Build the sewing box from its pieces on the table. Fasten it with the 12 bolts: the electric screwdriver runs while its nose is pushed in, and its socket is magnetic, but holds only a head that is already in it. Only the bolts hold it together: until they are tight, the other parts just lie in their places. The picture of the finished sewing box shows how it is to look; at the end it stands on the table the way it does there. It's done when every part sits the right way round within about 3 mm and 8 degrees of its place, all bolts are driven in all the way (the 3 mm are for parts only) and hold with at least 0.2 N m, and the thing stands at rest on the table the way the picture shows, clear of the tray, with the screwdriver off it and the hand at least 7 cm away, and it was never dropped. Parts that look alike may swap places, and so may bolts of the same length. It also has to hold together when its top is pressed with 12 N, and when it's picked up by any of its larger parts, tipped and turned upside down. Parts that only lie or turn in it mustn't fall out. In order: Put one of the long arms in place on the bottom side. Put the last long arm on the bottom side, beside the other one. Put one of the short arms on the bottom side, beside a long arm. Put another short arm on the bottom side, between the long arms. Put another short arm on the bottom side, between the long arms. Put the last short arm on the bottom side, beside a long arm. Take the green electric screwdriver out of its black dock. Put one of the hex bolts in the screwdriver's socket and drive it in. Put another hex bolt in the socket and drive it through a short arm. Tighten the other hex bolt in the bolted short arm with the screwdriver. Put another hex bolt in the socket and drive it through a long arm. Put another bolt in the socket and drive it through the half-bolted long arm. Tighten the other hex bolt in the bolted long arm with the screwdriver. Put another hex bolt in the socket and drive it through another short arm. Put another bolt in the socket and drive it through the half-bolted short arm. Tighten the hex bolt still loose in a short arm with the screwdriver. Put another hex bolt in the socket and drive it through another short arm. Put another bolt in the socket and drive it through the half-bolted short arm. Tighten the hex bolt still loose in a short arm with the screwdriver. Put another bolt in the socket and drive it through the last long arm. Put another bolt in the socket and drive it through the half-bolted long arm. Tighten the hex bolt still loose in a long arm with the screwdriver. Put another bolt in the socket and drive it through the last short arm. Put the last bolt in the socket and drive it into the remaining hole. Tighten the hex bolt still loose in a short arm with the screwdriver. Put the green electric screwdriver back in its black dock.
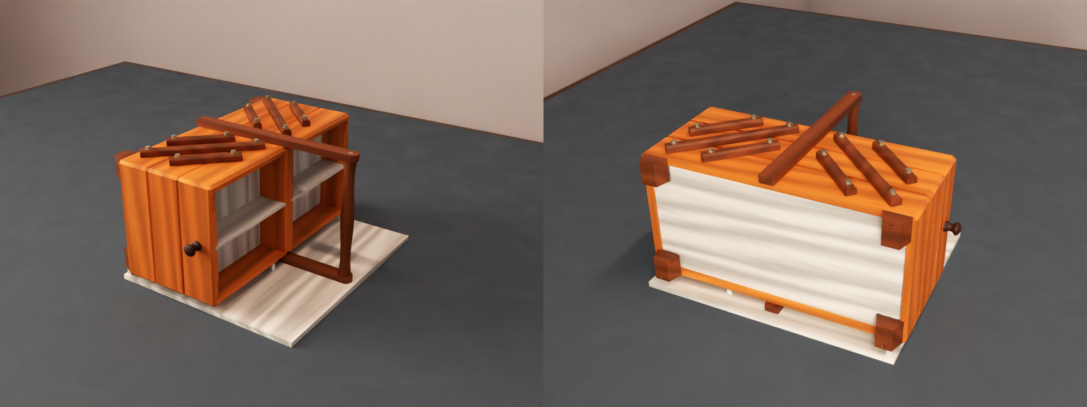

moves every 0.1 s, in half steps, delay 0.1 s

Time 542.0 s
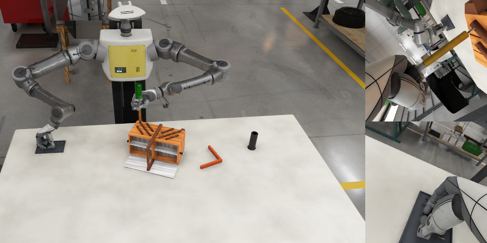C536 R329829622510597480401510499000t518540622i519561624m507547580r489544571e288755691 L452754618469507405595497469000t522436615i522459573m506461573r490464567e565738703

L496496502
L496498502
L502498500r500489492
L502498500
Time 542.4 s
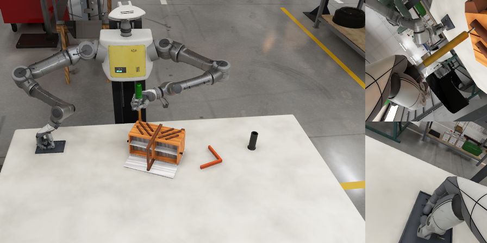C536 R329829622510597480401510499000t518540622i519561624m507547580r489544571e288755691 L452754618469507405595497469000t522436615i522459573m506461573r490464567e565737702

L496498502
L498500502
L504498502
L504498504r499490491
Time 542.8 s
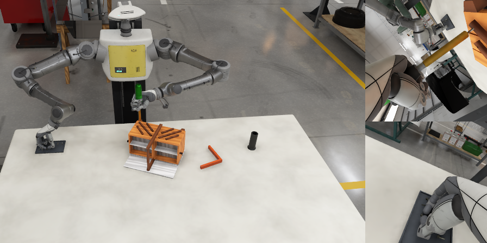C536 R329829622510597480401510499000t518540622i519561624m507547580r489544571e288755691 L452754618469507405595497469000t522436615i522459573m506461573r490464567e565737702

L499498508
L499498508m499491489
hold
L500498504
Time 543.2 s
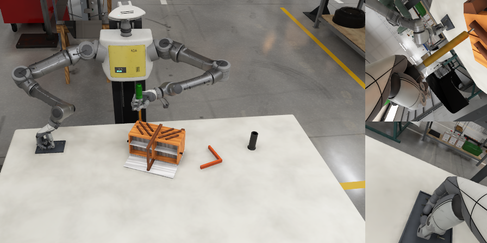C536 R329829622510597480401510499000t518540622i519561624m507547580r489544571e288755691 L452754618469507405595497469000t522436615i522459573m506461573r490464567e565738703

hold
Lr498490492
Lm500491489
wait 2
R502500502
hold
